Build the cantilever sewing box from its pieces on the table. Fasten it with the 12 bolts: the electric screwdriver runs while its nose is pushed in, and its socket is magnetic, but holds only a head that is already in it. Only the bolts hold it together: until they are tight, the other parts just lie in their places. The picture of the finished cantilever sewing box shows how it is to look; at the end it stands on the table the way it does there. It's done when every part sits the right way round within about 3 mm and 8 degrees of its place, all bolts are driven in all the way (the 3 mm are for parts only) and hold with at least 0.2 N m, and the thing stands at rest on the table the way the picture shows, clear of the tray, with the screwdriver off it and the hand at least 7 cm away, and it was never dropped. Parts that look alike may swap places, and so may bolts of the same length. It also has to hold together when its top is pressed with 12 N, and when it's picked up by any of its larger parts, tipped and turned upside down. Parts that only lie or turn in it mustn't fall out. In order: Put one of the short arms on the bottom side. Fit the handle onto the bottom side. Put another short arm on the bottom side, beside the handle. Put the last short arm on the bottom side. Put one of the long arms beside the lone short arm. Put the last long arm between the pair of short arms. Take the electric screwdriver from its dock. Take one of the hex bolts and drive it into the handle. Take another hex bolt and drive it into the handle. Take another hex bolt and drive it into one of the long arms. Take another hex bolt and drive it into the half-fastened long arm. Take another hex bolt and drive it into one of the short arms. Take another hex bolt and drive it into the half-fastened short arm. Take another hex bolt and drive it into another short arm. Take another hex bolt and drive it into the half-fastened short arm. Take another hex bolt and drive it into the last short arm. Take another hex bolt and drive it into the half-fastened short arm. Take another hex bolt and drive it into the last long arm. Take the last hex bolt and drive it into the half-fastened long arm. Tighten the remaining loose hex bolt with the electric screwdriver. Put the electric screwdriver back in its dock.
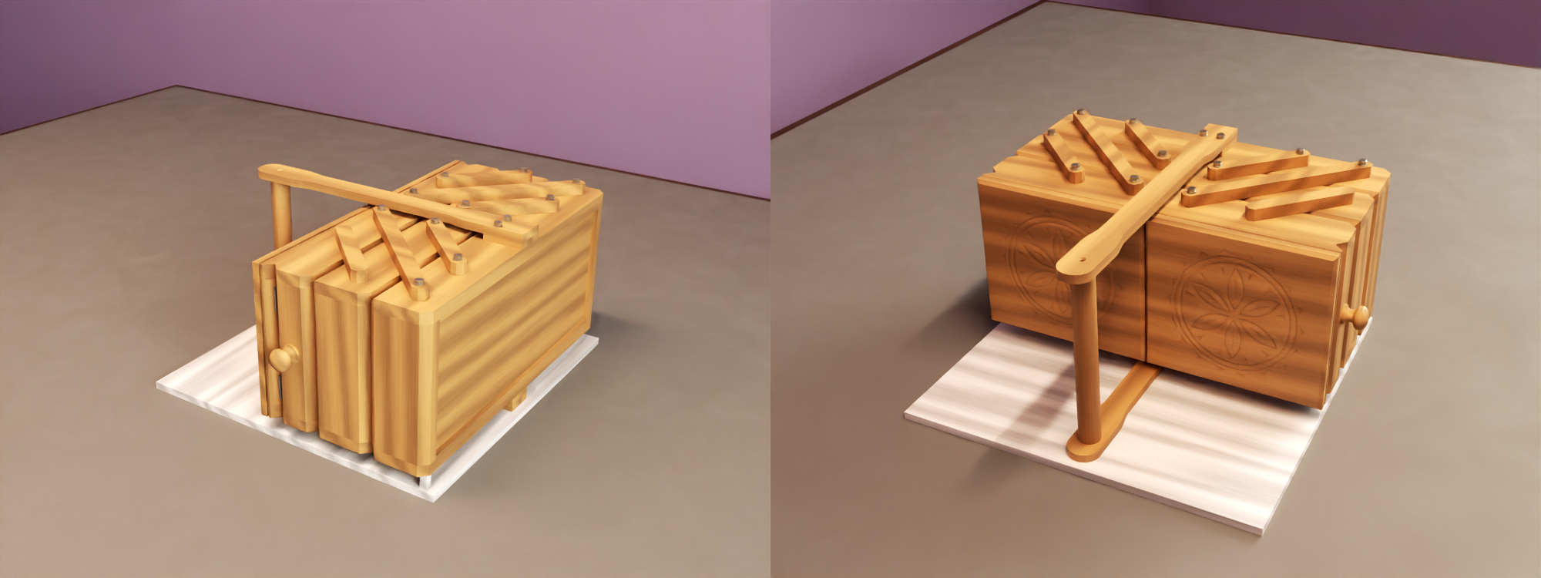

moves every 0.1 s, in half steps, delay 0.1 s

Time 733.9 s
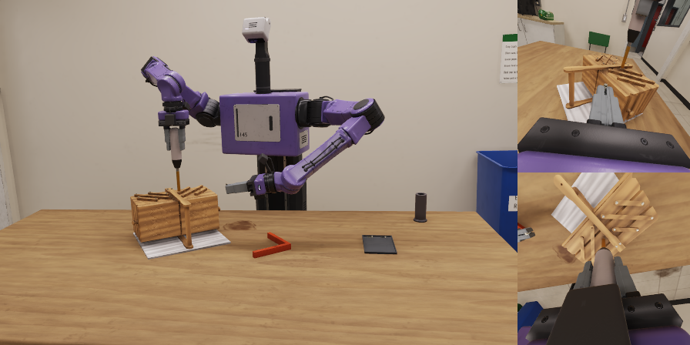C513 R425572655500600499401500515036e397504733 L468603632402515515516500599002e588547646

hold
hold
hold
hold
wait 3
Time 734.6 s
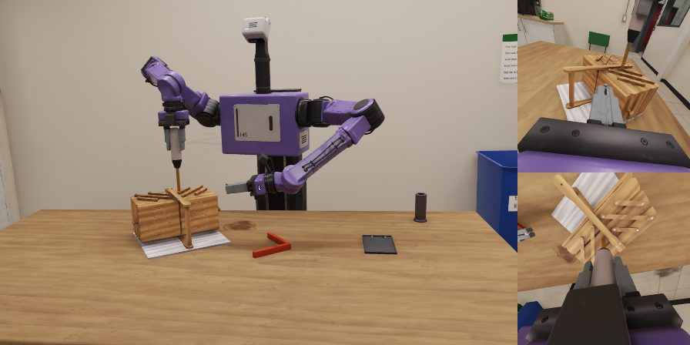C513 R425572655500600499401500515036e397504733 L468603632402515515516500599002e588547646

hold
hold
hold
hold
hold
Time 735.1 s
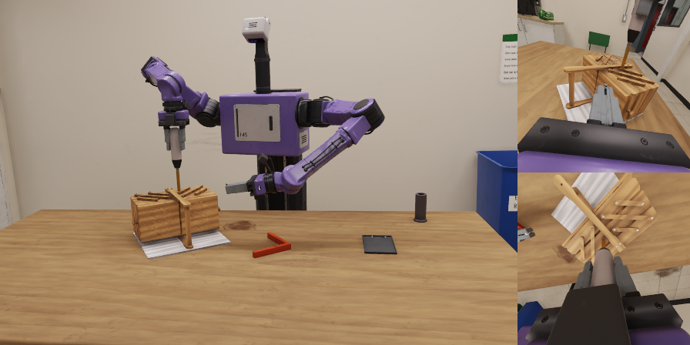C513 R425572655500600499401500515036e397504733 L468603632402515515516500599002e588547646

hold
hold
hold
hold
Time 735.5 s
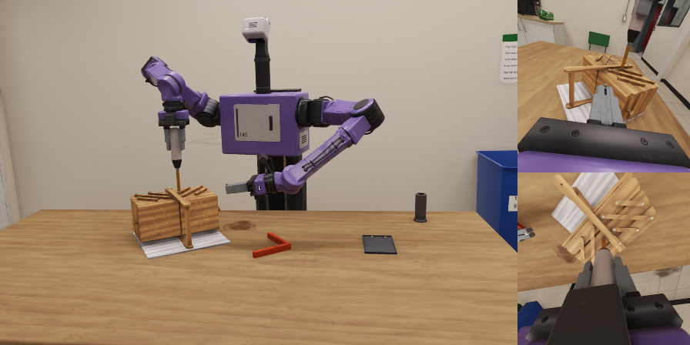C513 R425572655500600499401500515036e397504733 L468603632402515515516500599002e588547646

hold
hold
hold
hold
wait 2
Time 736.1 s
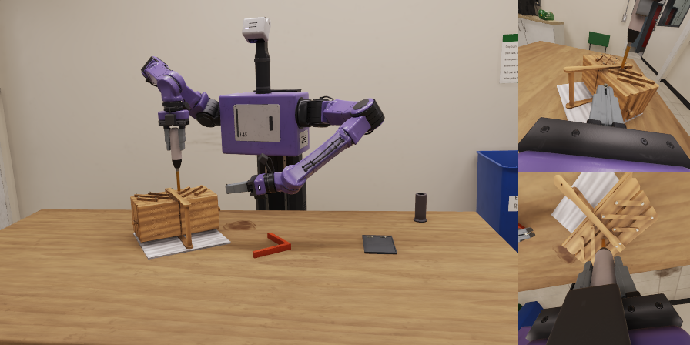C513 R425572655500600499401500515036e397504733 L468603632402515515516500599002e588547646

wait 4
R500500500
R498494499
R500484500
R500474500
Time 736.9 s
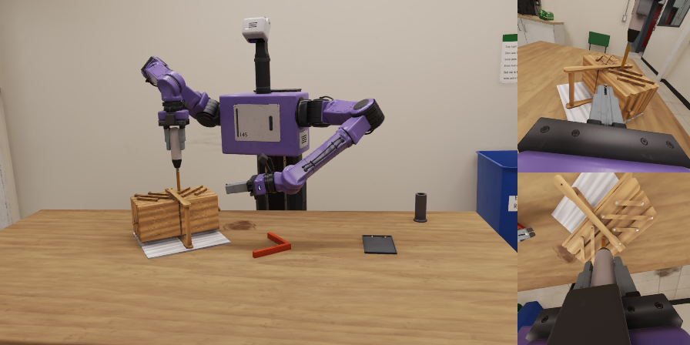C513 R425571655500600500401500515036e397504733 L468603632402515515516500599002e588547646

R503450499
R511424497e517480502
R525414488
R545420477
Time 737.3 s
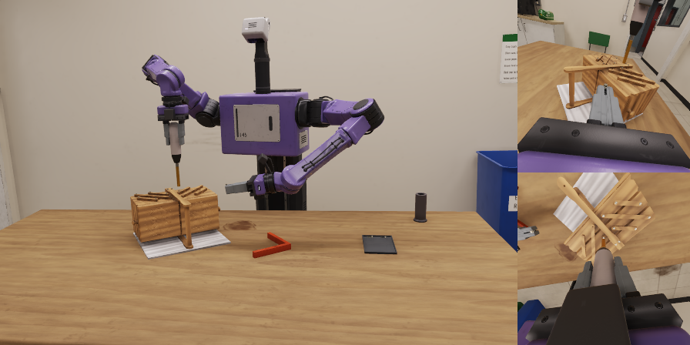C513 R426565654500600500401500515036e399502734 L468603632402515515516500599002e588547646

R567442461
R590468449
R604486443e571496432
R612494441
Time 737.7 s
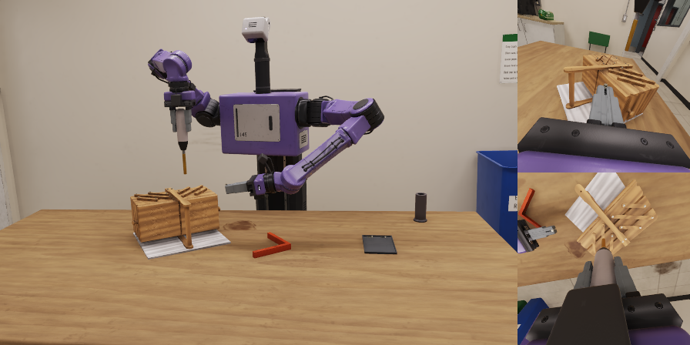C513 R434555649500600500401500515035e407498729 L468603632402515515516500599002e588547646

R615496440
R613498439
R610500441e587520433
R603504445
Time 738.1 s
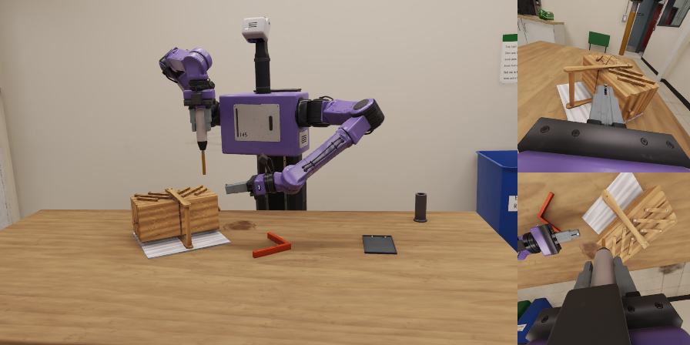C513 R452554639500600500401500515035e420499717 L468603632402515515516500599002e588547646

R586506456
R558510470
R532508483
hold
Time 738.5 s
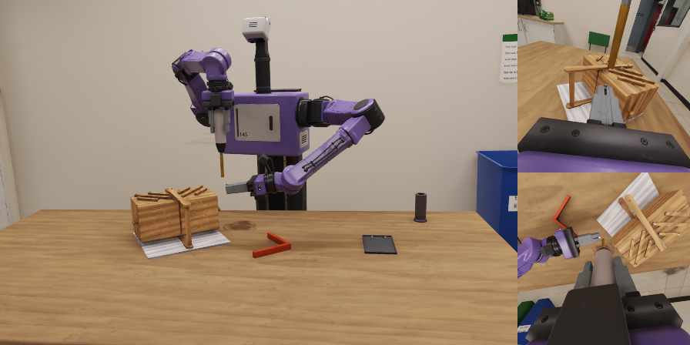C513 R467556632500600500401500515035e433503709 L469603632402515515516500599002e588547646

hold
hold
hold
hold
R499498502
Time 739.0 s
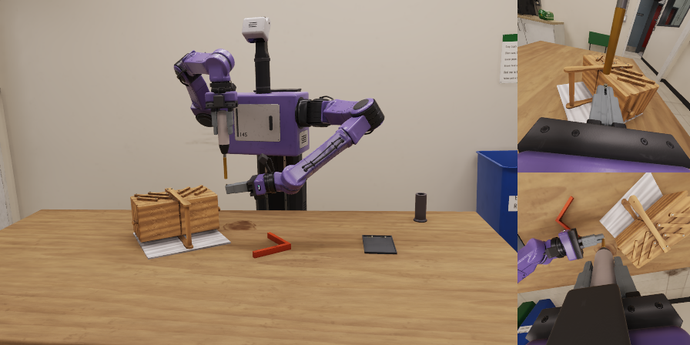C513 R469556631500600500401500515035e434504708 L468603632402515515516500599002e588547646

hold
R499498502
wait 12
R500502504
R501508507
R501512507
R502512505
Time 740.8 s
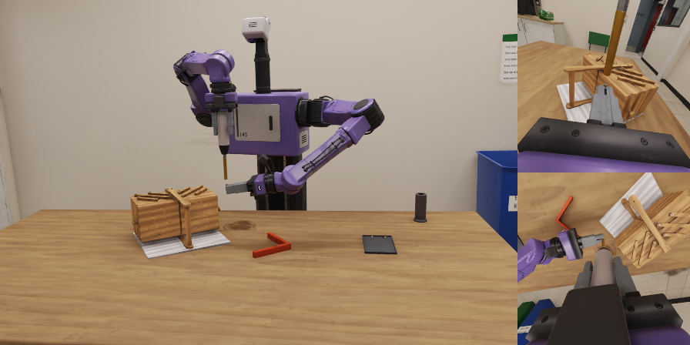C513 R469557631500600500401500515035e433504708 L468603632402515515516500599002e588547646

R502512505
R501512503
R501512503 L500498500
R500512500
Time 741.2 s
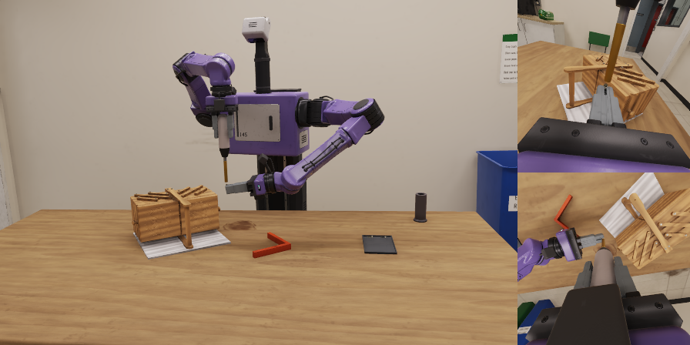C513 R469560632500600500401500515035e433504708 L468603632402515515516500599002e588547646

R499508502
hold
hold
hold
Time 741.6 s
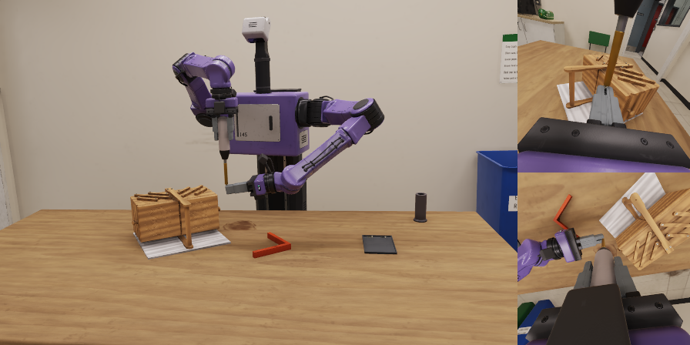C513 R469561632501600500401501515035e432504708 L468603632402516515516500599002e588547646

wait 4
R500500500
R499500497
hold
R499500497
R500500500
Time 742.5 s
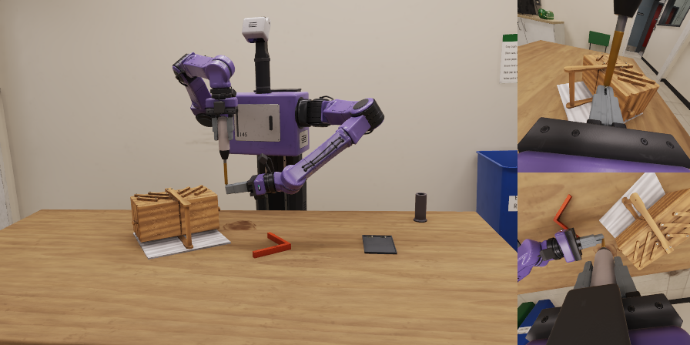C513 R469561631501600500401501515035e433504708 L468603632402515515516500599002e588547646

R501498503
hold
hold
R501498503
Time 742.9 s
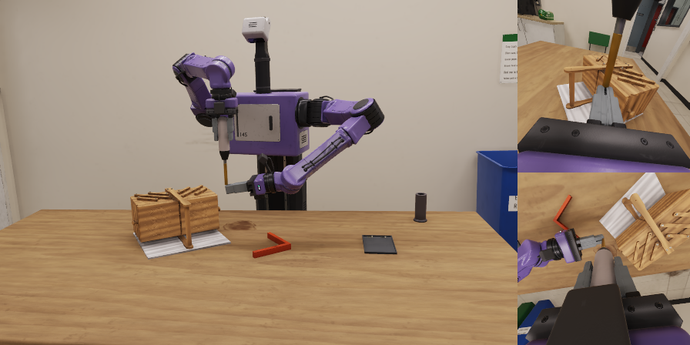C513 R469562631500600500401500515035e433504708 L468603632402515515516500599002e588547646

hold
hold
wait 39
L499500502500498500514
L499500502500498500512
